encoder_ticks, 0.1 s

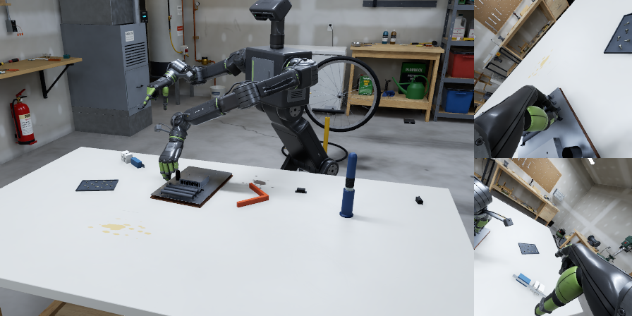R joints 43 61 -37 122 45 -61 37, 520 -240 1018, 33 9 -94, 91 24 34, 72, tips 15 -12 123, 15 106 123, 6 43 75, -10 40 66, -21 39 59. L joints 82 8 -113 60 56 -71 100, 620 97 815, -4 5 -100, -83 -55 1, 0, tips 16 -52 122, 16 -62 124, 7 -45 63, -10 -43 56, -22 -42 51. Torso joints 426. Base. Camera 1229 1495 1476, -52 -78 -36, -83 55 0
2540,2747,1626,3436,2560,1357,2468,72,15,-12,123,15,106,123,6,43,75,-10,40,66,-21,39,59,2985,2136,759,2734,2685,1238,3190,0,16,-52,122,16,-62,124,7,-45,63,-10,-43,56,-22,-42,51,426,0,0,2048

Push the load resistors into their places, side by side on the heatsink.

2540,2747,1626,3436,2560,1357,2468,72,15,-12,123,15,106,123,6,43,74,-10,40,66,-21,39,59,2985,2132,757,2731,2681,1235,3192,0,17,-60,118,17,-53,120,7,-45,63,-10,-44,55,-21,-41,52,426,0,0,2048
